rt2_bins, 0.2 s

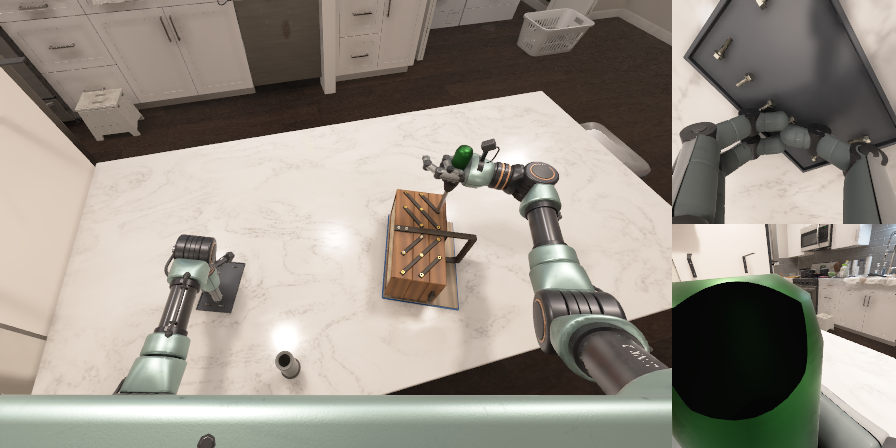R 630 -207 299, 34 94 -4, 94 -34 -2, 0, tips 0 6 137, 12 -31 60, -12 -31 61. L 427 352 3, 1 22 -98, -73 -67 -16, 0, tips 0 6 128, 12 -5 129, -12 -5 129. Base. Head 0 56. Camera 123 1 785, 56 0 -83, 0 -100 0

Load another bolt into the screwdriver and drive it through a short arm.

0 129 129 133 128 128 128 255 128 128 128 128 128 128 128 128 128 128 128 131 128 128 128 255 128 128 128 128 128 128 128 128 128 128 128 128 128 128
